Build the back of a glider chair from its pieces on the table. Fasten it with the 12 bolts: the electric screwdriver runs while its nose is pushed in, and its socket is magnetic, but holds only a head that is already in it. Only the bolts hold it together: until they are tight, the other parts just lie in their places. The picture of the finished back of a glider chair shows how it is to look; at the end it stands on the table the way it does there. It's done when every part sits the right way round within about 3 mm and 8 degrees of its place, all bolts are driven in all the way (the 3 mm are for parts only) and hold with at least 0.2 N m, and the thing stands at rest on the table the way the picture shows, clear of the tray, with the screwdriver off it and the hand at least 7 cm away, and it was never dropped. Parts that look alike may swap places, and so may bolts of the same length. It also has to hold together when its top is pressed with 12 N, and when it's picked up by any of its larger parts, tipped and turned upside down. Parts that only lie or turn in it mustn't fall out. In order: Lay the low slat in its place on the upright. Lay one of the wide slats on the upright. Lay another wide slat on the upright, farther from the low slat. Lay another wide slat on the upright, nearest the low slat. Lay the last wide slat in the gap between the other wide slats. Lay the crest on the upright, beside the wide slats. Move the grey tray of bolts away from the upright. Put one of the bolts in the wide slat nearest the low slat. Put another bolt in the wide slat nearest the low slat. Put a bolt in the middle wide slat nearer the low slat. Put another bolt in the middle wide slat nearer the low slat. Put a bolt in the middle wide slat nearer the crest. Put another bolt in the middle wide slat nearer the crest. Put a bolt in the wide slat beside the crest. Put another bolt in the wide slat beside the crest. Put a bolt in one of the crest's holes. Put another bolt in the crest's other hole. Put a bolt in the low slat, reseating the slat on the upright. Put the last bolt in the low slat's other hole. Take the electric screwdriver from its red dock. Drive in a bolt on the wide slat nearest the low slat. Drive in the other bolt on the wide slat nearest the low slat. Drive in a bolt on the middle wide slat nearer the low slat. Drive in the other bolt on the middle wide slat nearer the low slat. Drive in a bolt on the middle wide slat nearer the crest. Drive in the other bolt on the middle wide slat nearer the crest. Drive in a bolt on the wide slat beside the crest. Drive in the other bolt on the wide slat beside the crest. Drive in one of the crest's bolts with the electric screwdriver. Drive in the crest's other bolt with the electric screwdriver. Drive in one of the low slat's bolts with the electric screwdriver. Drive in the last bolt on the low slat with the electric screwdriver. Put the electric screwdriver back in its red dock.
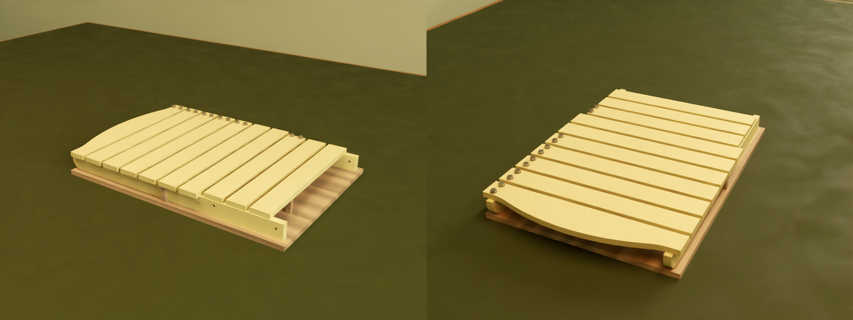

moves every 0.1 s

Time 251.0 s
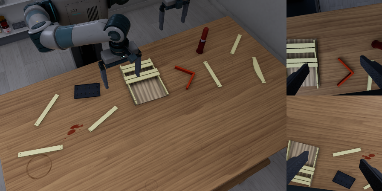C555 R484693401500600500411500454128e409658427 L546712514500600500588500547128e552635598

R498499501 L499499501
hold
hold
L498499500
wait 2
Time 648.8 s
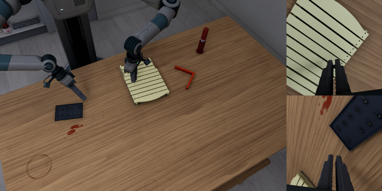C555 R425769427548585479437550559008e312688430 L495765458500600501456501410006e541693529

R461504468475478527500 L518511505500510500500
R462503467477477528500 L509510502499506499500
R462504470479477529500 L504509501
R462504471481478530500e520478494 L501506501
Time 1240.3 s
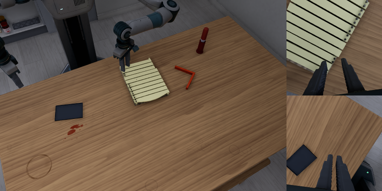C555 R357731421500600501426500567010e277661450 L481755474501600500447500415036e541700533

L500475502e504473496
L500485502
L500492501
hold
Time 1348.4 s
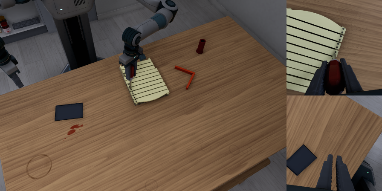C555 R357731421500600501426500567010e277662450 L490751453495600492433490426032e539699529

L510503512486500512500
L508503511488500510500
L506503509491500507500
L504501506494500505500e508504522
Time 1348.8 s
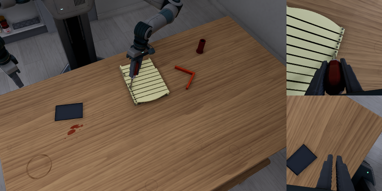C555 R357731421500600501426500567010e277662450 L493751456482595476436470429032e546704545

L502500503
L500498501500500500500
L498496498503500497500
L496494496506500494500
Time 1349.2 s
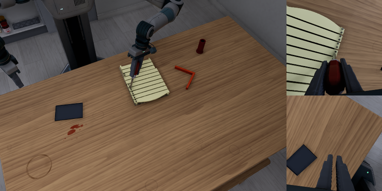C555 R357731421500600501426500567010e277661450 L494751457481595476436469430032e547703546

L493492493509500491500
L491490492511500489500
L491490491512500489500
L492492491511500489500
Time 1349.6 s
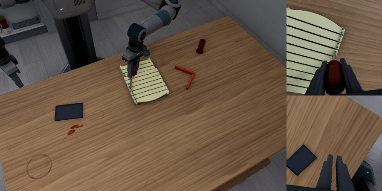C555 R357731421500600501426500567010e277661450 L491749454492599488434486427032e541698532

L493494492510500491500
L494496494507500493500
L496497497504500496500
hold
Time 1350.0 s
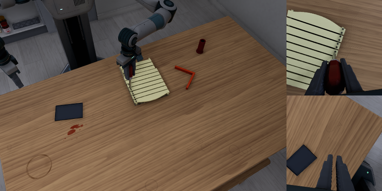C555 R357732421500600501426500567010e277661450 L489748451502600498433500426032e535695522

hold
hold
hold
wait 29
L501499500
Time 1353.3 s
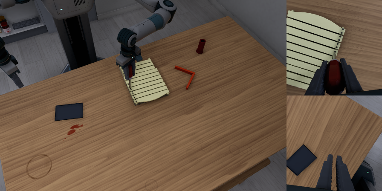C555 R357731421500600501426500567010e277661450 L489748451502600499433500426032e535695521

L502499497
L503500495
L503500495
L502501497
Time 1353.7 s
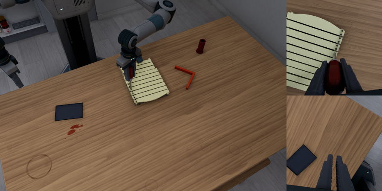C555 R357731421500600501426500567010e277661450 L489748449502600499433500426032e534695521

L501501499
L500501501
hold
hold
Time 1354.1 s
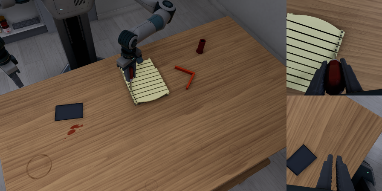C555 R357731421500600501426500567010e277661450 L490749448502600498433500426032e534695520

hold
L500500501
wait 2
L500500502
hold
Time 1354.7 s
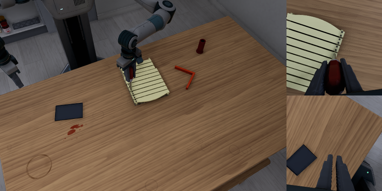C555 R357731421500600501426500567010e277661450 L489749448502600499433501426032e534695520

L500499501
hold
hold
L501500501
hold
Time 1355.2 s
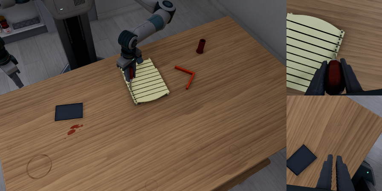C555 R357731421500600501426500567010e277661450 L489749448502600499433501426032e534695520

hold
L501499501
hold
L501500500
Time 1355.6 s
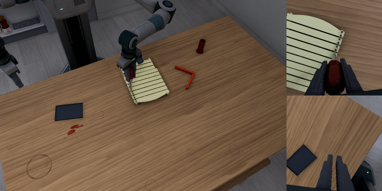C555 R357731421500600501426500567010e277661450 L490749448502600499433500426032e534695520

hold
hold
L501499501
hold
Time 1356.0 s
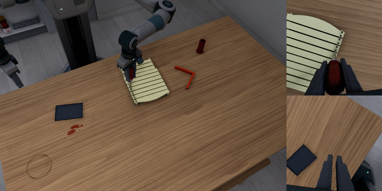C555 R357731421500600501426500567010e277661450 L490749448502600499433500426032e534695520

hold
hold
hold
hold
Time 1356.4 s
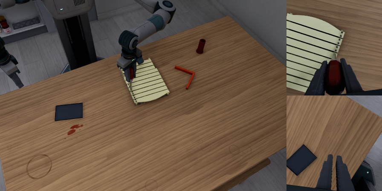C555 R357731421500600501426500567010e277661450 L490749448502600499433500426032e534695520

Le498505498
hold
hold
hold
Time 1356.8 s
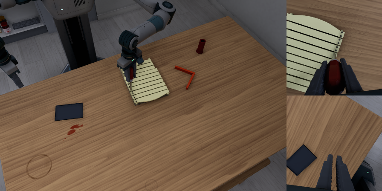C555 R357731421500600501426500567010e277662450 L490749448502600499433500426032e533696520

hold
hold
hold
hold
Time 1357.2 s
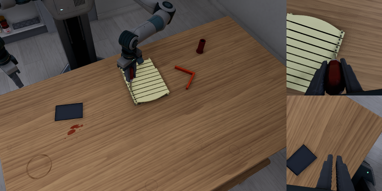C555 R357731421500600501426500567010e277662450 L490749448502600499433500426032e533696520

hold
hold
hold
hold
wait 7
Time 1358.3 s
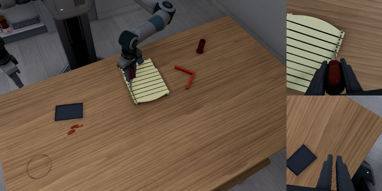C555 R357731421500600501426500567010e277662450 L490749448502600499433500426032e533696520

hold
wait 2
L500499501
L500501501
L500502501
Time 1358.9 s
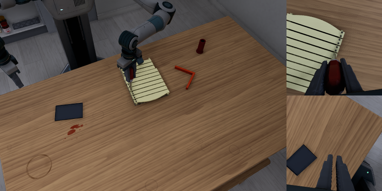C555 R357731421500600501426500567010e277662450 L490749448502600499433500426032e533696520

L500503501
L501502501
L501503501
L501503501
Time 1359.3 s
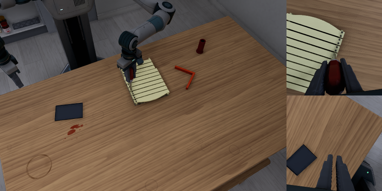C555 R357731421500600501426500567010e277662450 L490750448502600499433500426032e533696520

hold
L501503501
hold
hold
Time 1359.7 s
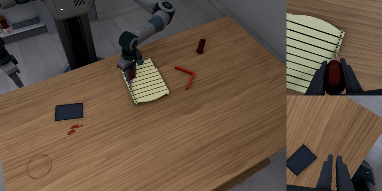C555 R357731421500600501426500567010e277662450 L490750448502600499433500426032e533696520

hold
L501503501
hold
hold
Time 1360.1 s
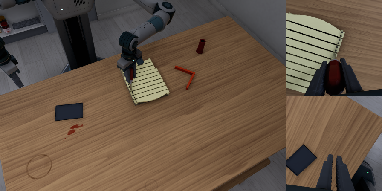C555 R357731421500600501426500567010e277662450 L490750448502600499433500426032e533697520

L501503501
hold
hold
L501503501
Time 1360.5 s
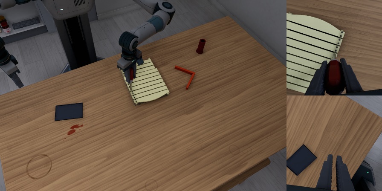C555 R357731421500600501426500567010e277662450 L490750448502600499433500426032e533697520

hold
hold
L500503501
hold
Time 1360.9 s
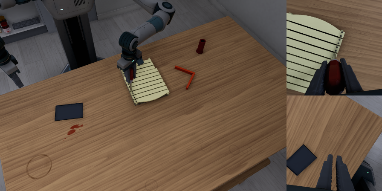C555 R357731421500600501426500567010e277662450 L490750448502600499433501426032e533697520

L501504501
L501503501
hold
hold
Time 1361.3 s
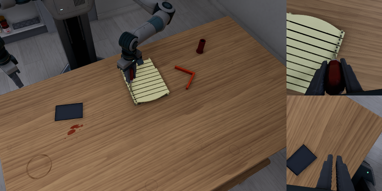C555 R357731421500600501426500567010e277662450 L490750448502600499433501426032e533697520

L501503501
hold
L501504501
hold
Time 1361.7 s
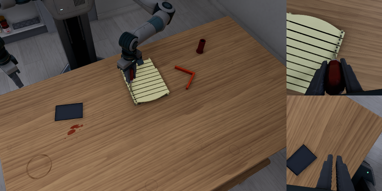C555 R357731421500600501426500567010e277662450 L490751448502600499433501426032e533697520

hold
hold
hold
hold
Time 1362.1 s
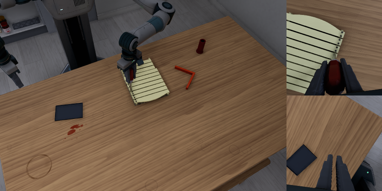C555 R357731421500600501426500567010e277662450 L490751448502600499433501426032e533697520

hold
hold
hold
hold
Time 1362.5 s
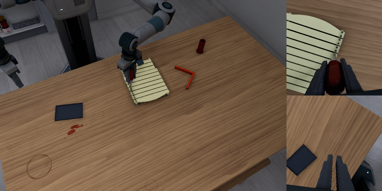C555 R357731421500600501426500567010e277662450 L490751448502600499433501426032e533697520

L501504502
hold
hold
L501503501
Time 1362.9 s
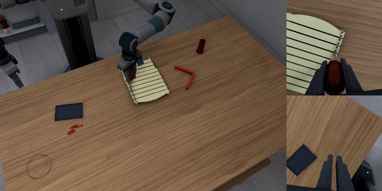C555 R357731421500600501426500567010e277662450 L490751448502600499433500426032e533697520

hold
hold
hold
hold
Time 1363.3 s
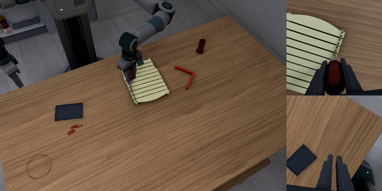C555 R357731421500600501426500567010e277662450 L490751448502600499433500426032e533697520

L500504501
hold
hold
L501503502
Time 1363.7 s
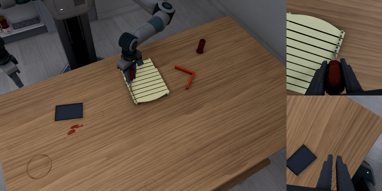C555 R357731421500600501426500567010e277662450 L490751448502600499433501426032e533697520

hold
hold
hold
L500504501
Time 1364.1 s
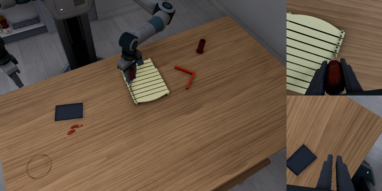C555 R357731421500600501426500567010e277662450 L490751448502600499433500426032e533697520

hold
hold
hold
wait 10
Le497509501
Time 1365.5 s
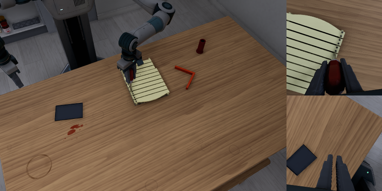C555 R357731421500600501426500567010e277662450 L490751448502600499433501426032e533697520

hold
hold
hold
hold
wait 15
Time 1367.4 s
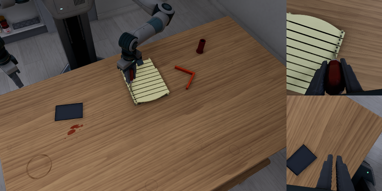C555 R357731421500600501426500567010e277661450 L490751448502600499433501426032e532699520

hold
hold
hold
L501502501
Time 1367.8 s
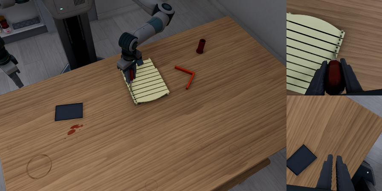C555 R357731421500600501426500567010e277661450 L490751448502600499433501426032e532699520

L501501502e502495500
L502500503497500502500
L504499505494500504500e514495516
L507500508491500508500
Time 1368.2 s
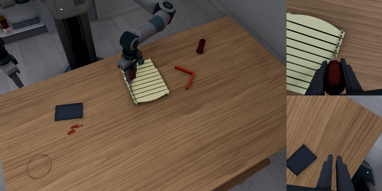C555 R357731421500600501426500567010e277661450 L490751448500600497433497426032e535697523

L510501511488500511500
L511502513486500512500
L510503512487500511500
L508503510489500509500
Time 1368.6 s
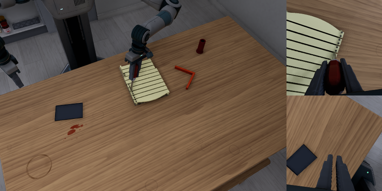C555 R357731421500600501426500567010e277661450 L494751452486597481435476428032e544701538

L506502508492500507500
L504501505
L502500502
L499498500501499498500
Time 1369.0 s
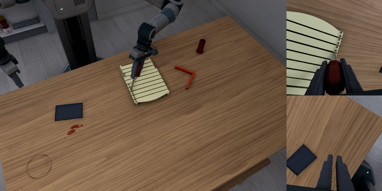C555 R357731421500600501426500567010e277661450 L495752454479594474436467430032e547704546

L497496498504499496500
L495493495507500493500
L493491492511500490500
L491490490512500489500
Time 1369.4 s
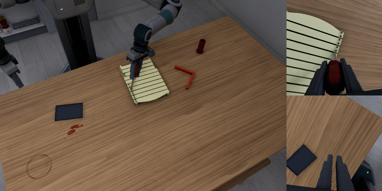C555 R357731421500600501426500567010e277661450 L494750452486597482435477428032e544701538

L491491489512500488500
L492493490510500490500
L493495491509500491500
L495497495506500494500
